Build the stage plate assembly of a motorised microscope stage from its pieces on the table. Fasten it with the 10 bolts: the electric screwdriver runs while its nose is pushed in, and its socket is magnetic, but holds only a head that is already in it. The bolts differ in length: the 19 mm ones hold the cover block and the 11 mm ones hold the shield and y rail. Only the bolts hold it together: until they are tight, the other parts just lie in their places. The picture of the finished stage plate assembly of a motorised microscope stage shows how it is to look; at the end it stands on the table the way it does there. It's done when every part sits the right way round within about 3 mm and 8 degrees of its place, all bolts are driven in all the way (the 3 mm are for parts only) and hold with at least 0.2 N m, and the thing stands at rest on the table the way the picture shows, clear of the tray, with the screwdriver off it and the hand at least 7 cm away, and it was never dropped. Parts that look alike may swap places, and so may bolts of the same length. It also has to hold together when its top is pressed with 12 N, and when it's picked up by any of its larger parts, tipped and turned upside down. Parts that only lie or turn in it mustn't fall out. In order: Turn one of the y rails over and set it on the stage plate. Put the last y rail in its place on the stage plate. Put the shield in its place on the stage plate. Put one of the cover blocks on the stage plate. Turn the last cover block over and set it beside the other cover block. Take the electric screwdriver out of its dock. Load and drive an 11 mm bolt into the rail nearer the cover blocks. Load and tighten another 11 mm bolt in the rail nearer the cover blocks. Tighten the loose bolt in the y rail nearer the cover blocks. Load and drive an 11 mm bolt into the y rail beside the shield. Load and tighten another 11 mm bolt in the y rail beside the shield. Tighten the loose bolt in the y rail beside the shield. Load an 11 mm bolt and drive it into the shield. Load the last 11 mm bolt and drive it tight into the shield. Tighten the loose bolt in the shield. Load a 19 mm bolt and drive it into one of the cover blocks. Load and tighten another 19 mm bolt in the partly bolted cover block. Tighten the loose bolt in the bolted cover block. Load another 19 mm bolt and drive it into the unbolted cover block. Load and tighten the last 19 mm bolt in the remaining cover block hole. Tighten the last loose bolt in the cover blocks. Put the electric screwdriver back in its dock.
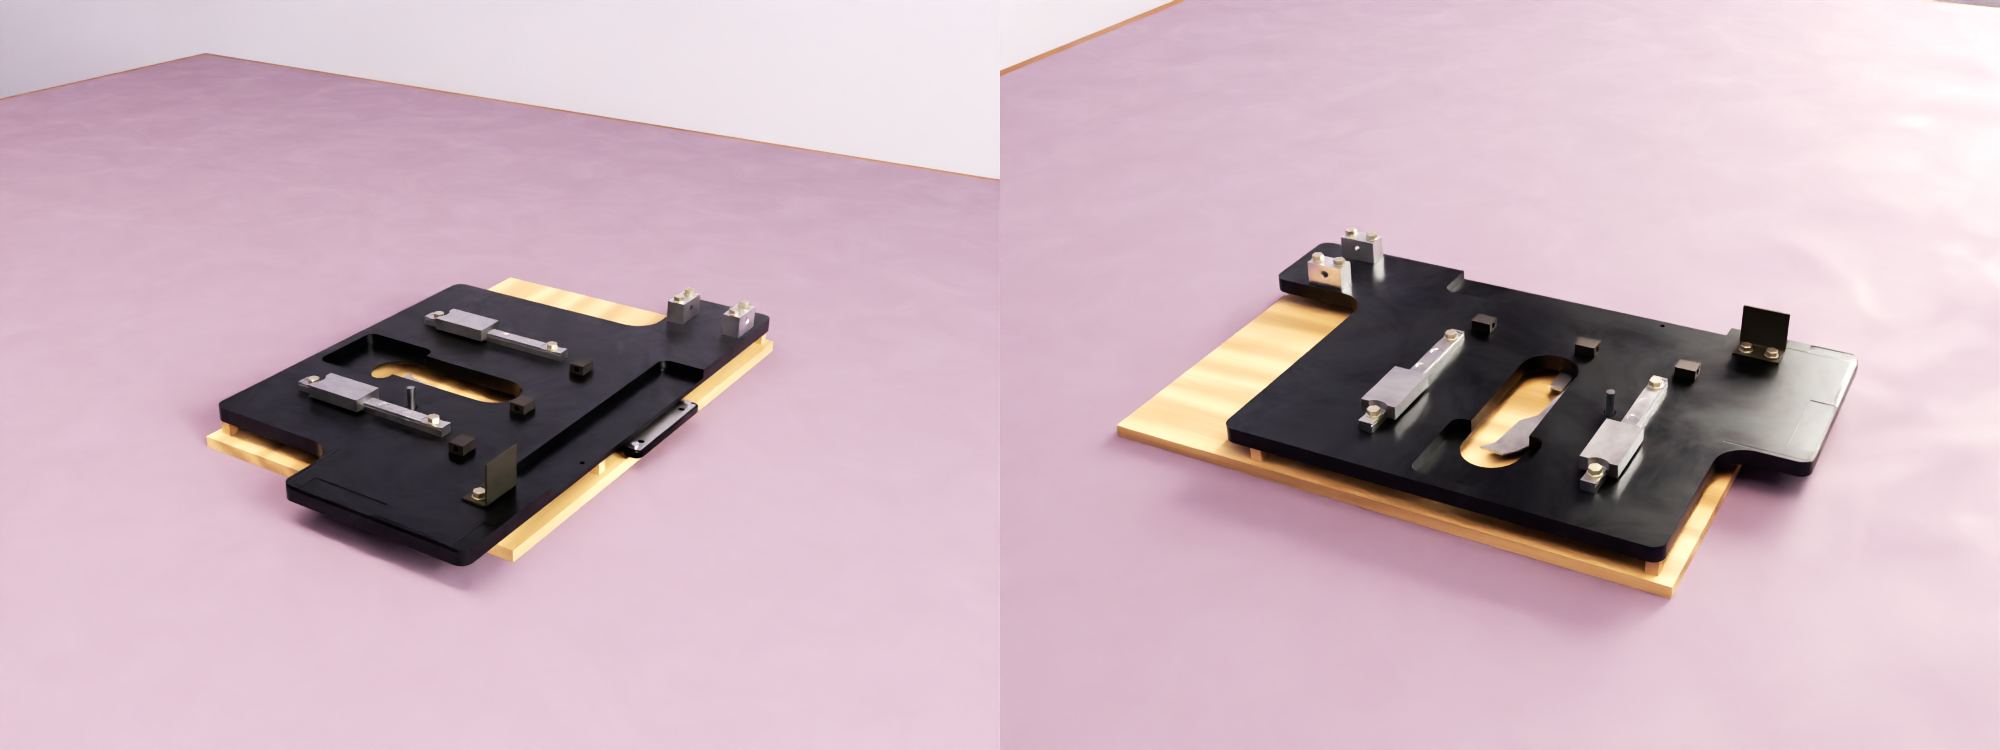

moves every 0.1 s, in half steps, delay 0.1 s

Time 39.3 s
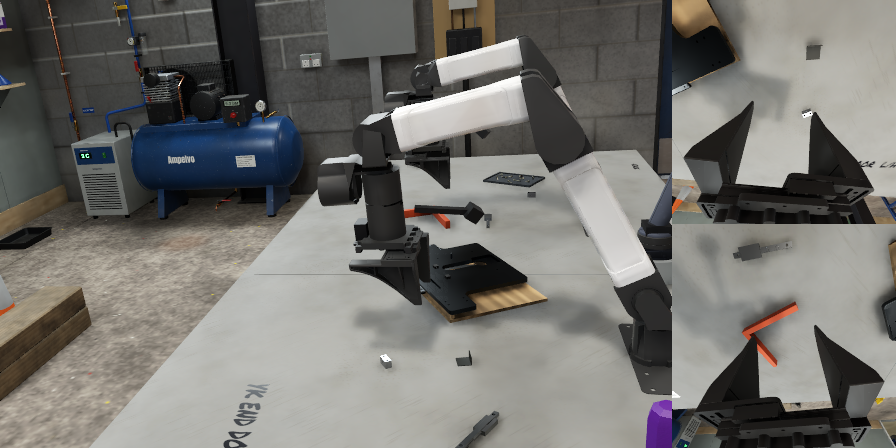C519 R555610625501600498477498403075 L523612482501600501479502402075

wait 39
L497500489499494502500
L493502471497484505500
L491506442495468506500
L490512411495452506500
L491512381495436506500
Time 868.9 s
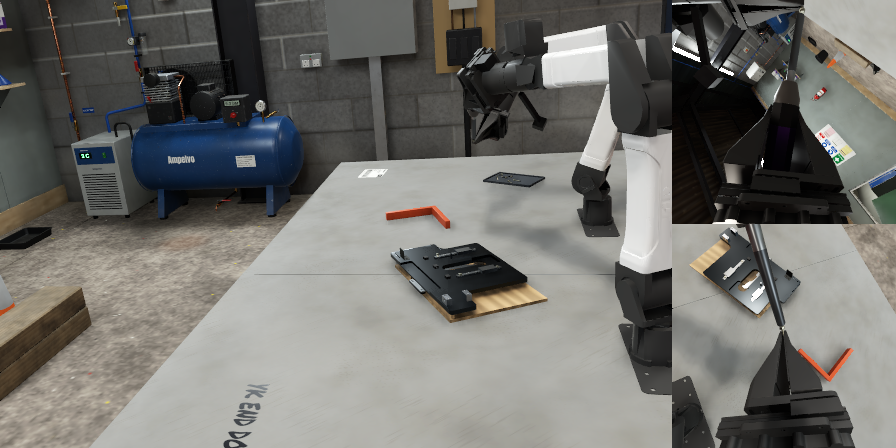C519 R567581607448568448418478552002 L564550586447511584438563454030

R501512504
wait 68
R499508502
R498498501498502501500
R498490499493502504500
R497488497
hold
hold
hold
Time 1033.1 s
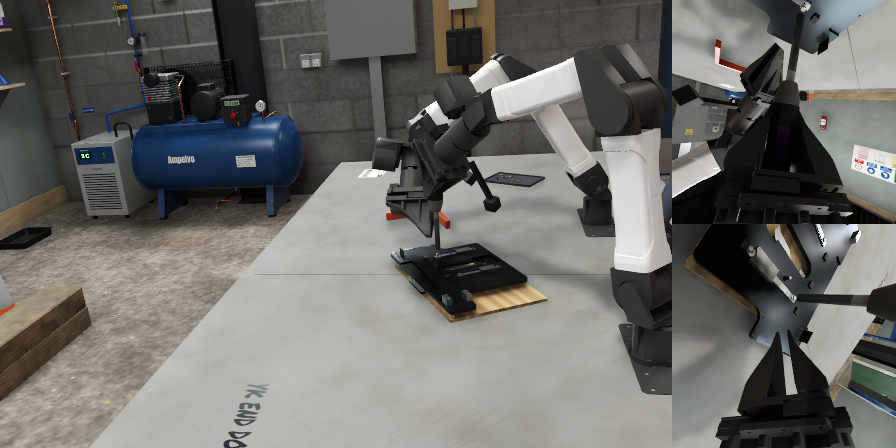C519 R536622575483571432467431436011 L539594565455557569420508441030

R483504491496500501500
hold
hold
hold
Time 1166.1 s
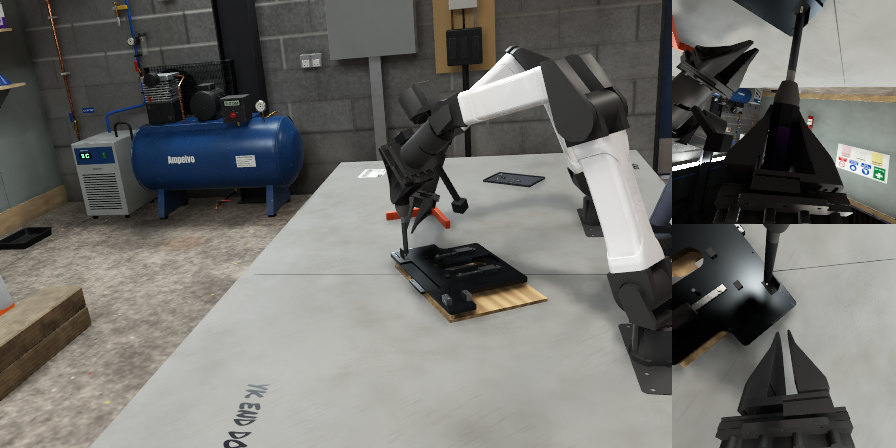C519 R526623584464580452407476529011 L523596568449558564426509433030

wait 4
L487472519
L488442516516500512500
L491412513522500516500
L491404513
L491404513522500518500
L491404513
hold
hold
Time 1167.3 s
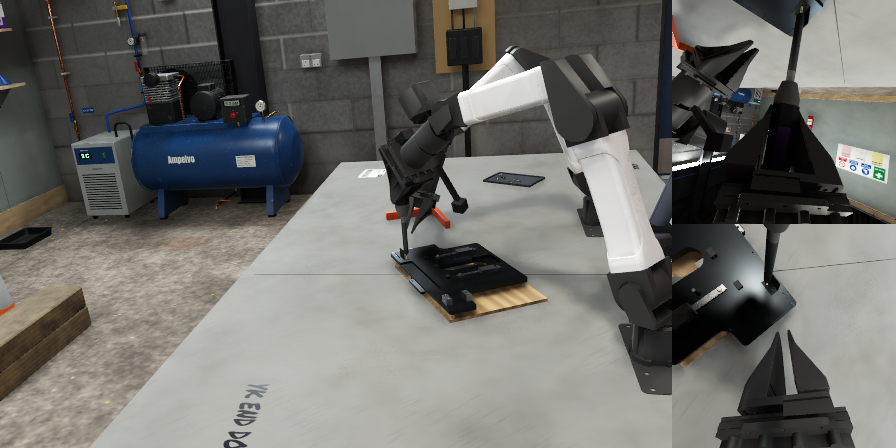C519 R526623584464580452407476529011 L523595568449558564426509433030

hold
hold
hold
hold
hold
hold
hold
hold
hold
hold
hold
hold
hold
hold
L491408513522500516500
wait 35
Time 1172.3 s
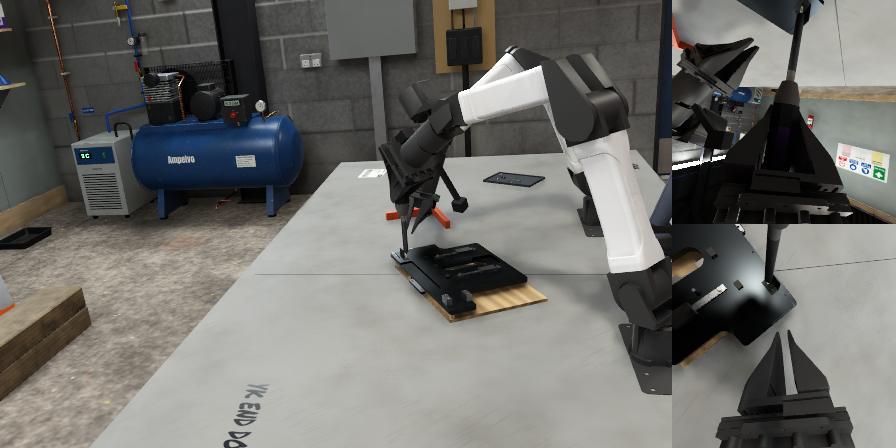C519 R527623584464580452407476529011 L523595568449557564426509433030

hold
hold
hold
hold
hold
hold
L493414511
L494424508517502516500
L493432506
L493432506515502514500
hold
hold
hold
hold
hold
hold
hold
hold
hold
hold
hold
hold
hold
hold
hold
hold
hold
hold
hold
hold
hold
hold
hold
hold
hold
hold
hold
hold
hold
hold
hold
hold
hold
hold
hold
hold
hold
hold
hold
hold
hold
hold
hold
hold
hold
hold
hold
hold
hold
hold
hold
hold
hold
L495432506
hold
L495434506
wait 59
L495434506
L495434504
hold
hold
hold
hold
hold
hold
hold
hold
hold
hold
hold
hold
hold
hold
hold
hold
hold
hold
hold
hold
hold
hold
hold
hold
hold
hold
hold
hold
hold
hold
hold
hold
hold
hold
hold
hold
hold
hold
hold
hold
hold
hold
hold
hold
hold
hold
hold
hold
hold
hold
hold
hold
hold
hold
hold
hold
hold
L495432504
hold
hold
hold
hold
hold
hold
hold
hold
hold
hold
hold
hold
hold
hold
hold
hold
hold
hold
hold
hold
hold
hold
hold
hold
hold
hold
hold
hold
hold
hold
hold
hold
hold
hold
hold
hold
hold
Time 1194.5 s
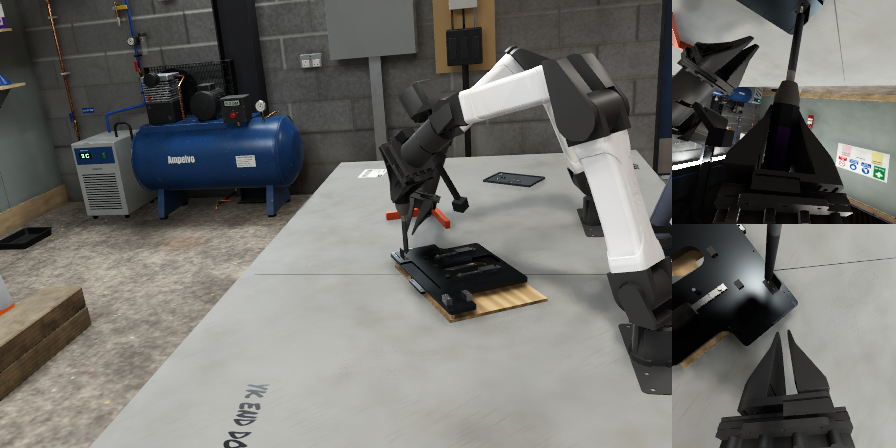C519 R527623584464580452407476529011 L523595568449558564426509433030

hold
hold
hold
hold
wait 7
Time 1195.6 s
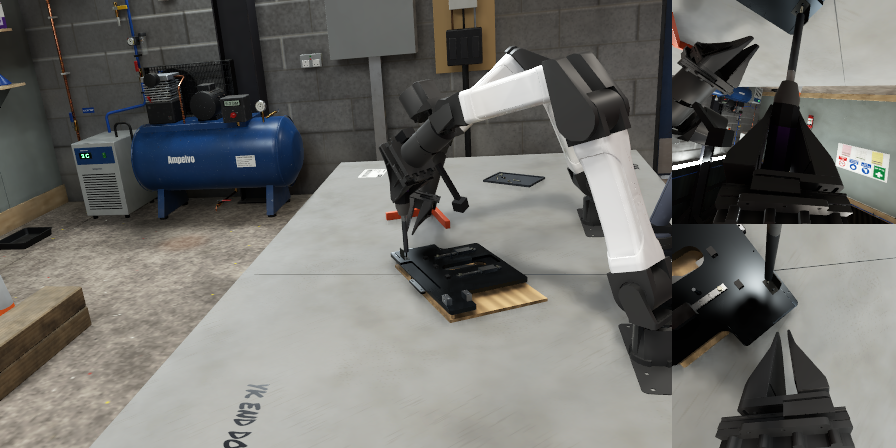C519 R527623584464580452407476529011 L523595568449558564426509433030

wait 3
L495436506
L488456510512502511500
L484482515511500507500
L482490518508500506500
L481492520
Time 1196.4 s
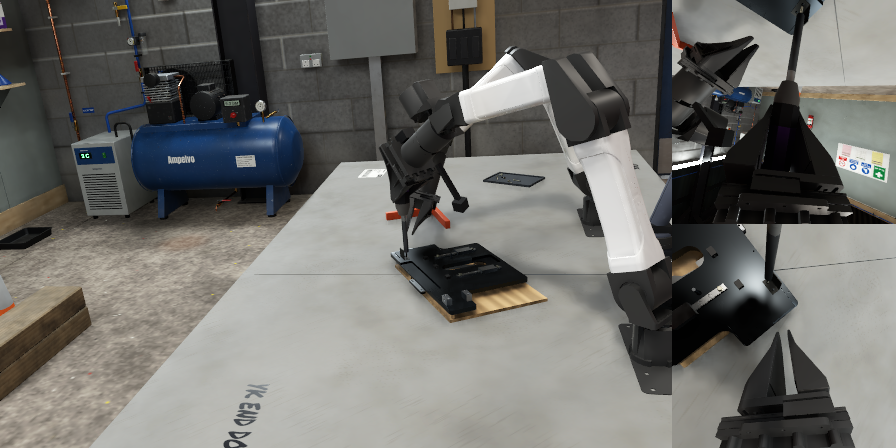C519 R527623584464580452407476529011 L523595568449558564426509433030

hold
hold
L483482520
L483474520
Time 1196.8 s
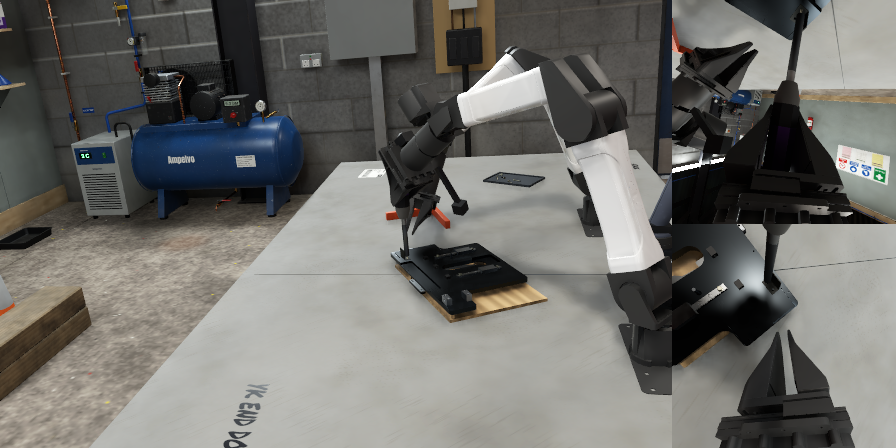C519 R527623584464580452407476529011 L523597568450559563426509433030

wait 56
L484462517
L488432516517500514500
L489408514522500516500
L491404513522500518500
hold
hold
hold
L489410512
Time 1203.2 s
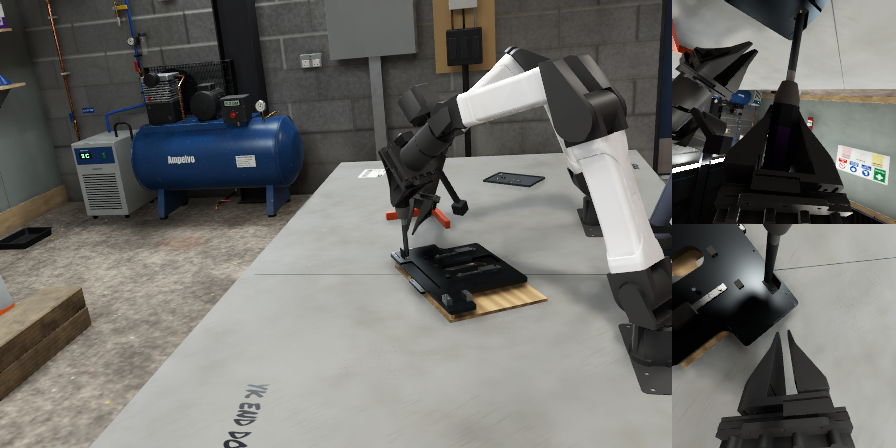C519 R527624584464580452407476529011 L523597568450559563426509433030

hold
hold
hold
hold
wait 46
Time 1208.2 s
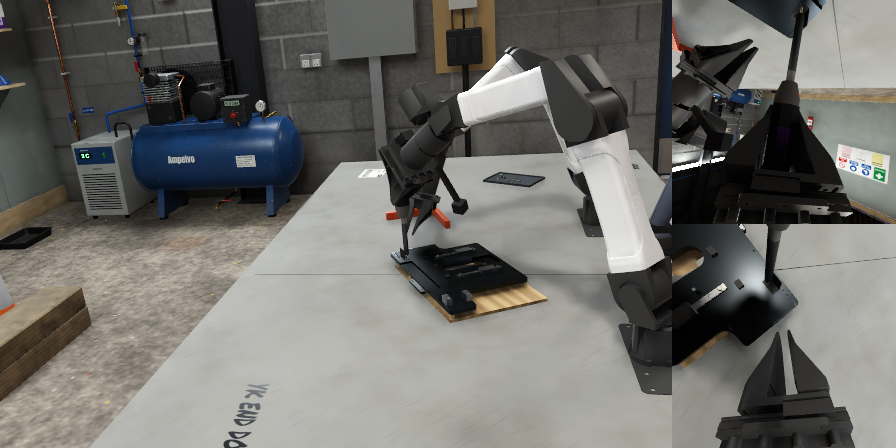C519 R527624584465580452407476529011 L523596568449558564426509433030

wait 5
L491420511521500515500
L496430507520498511500
L498436507
L498436507519498509500
hold
hold
hold
hold
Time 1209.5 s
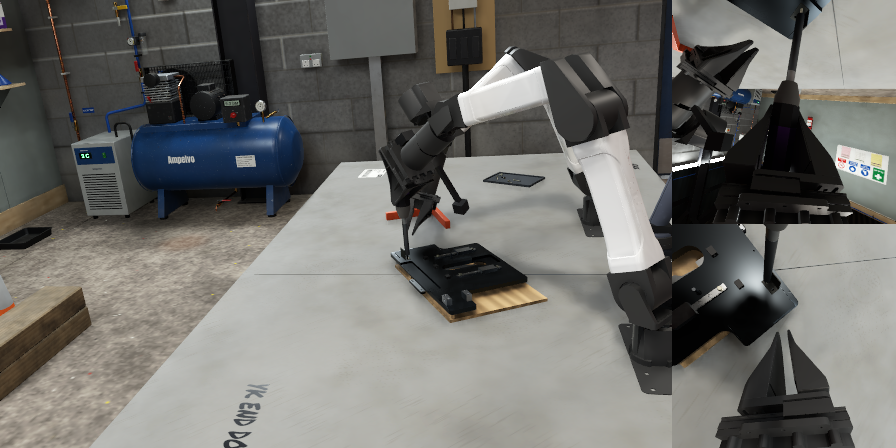C519 R527624584465580452407476529011 L523596568450559563426509433030

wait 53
L495440510
L489460514513500509500
L484478517511500507500
L482484518509500508500
L483486520508500506500
L483488520
L481488520
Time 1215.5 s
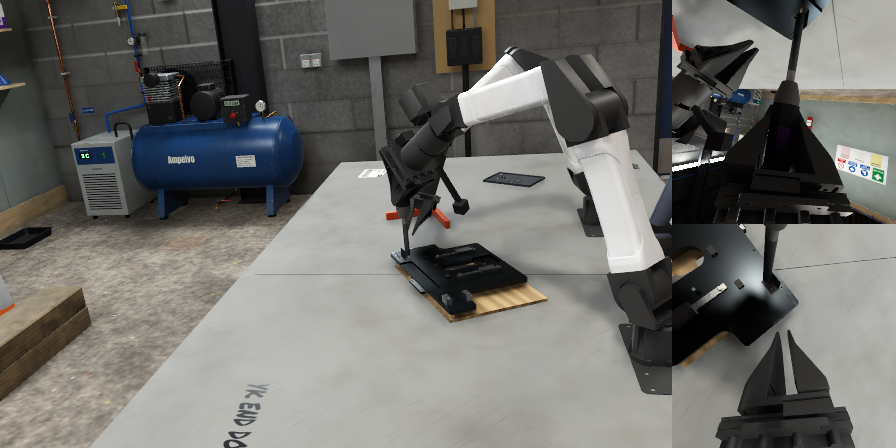C519 R527624584465580452407477529011 L523597568450559563427509433030

L483484520
L483484520508500506500
hold
hold
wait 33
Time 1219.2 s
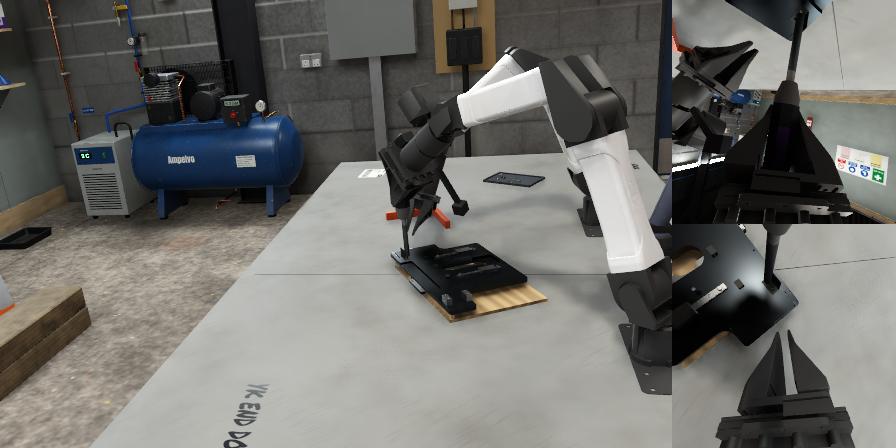C519 R527624584465580452407477529011 L523598568450559563427509433030

hold
hold
hold
hold
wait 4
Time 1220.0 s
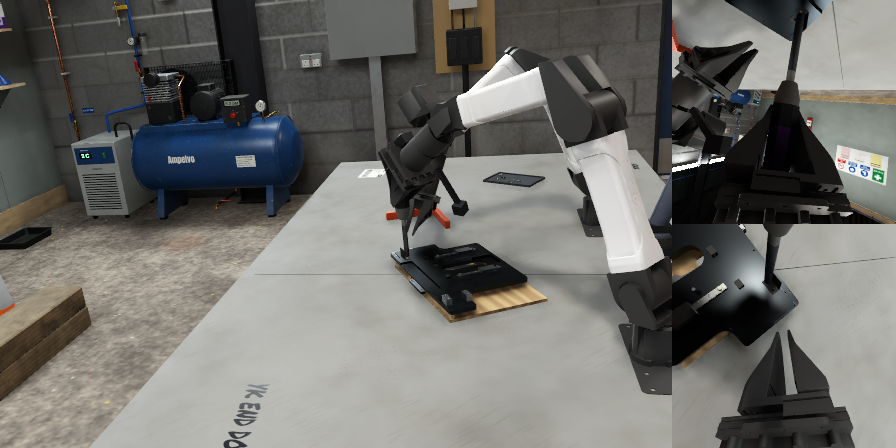C519 R527624584465580452407477529011 L523598568450559563427509433030

hold
hold
hold
hold
hold
hold
hold
hold
hold
hold
hold
hold
hold
hold
hold
L484482517
L484480517
hold
L485482519
L485484519
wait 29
